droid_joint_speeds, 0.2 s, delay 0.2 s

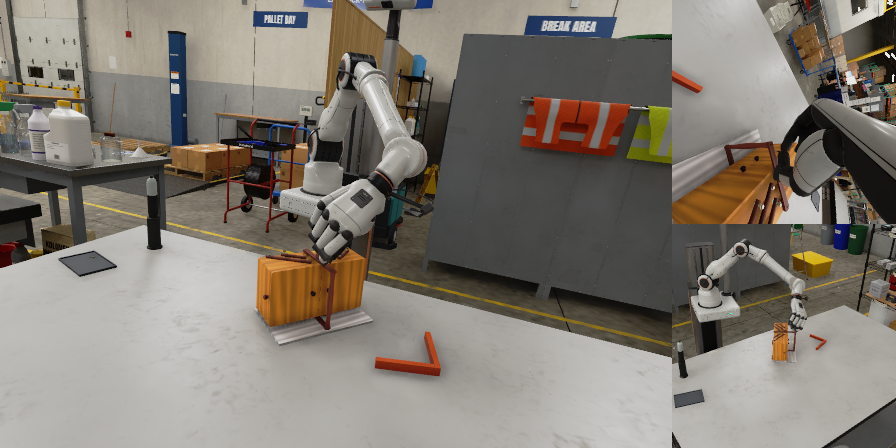R joints -52 40 84 146 -70 -93, 585 398 170, 4 -47 -88, 100 9 0, 0, tips 25 55 154, 26 77 156, 9 62 100, -14 58 89, -30 56 81. Torso joints 532. Base. Camera 1247 837 503, -81 -51 -30, -56 82 10

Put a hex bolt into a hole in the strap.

[-0.01, 0.06, -0.08, 0.02, -0.02, 0.00, 1.00, 0.000, 0.000, 0.000, 0.000, 0.000, 0.000, 0.000, 0.000, 0.000, 0.000, 0.000, 0.000, 0.000, 0.000, 0.000, 0.000, 0.000, 0.000, 0.00]
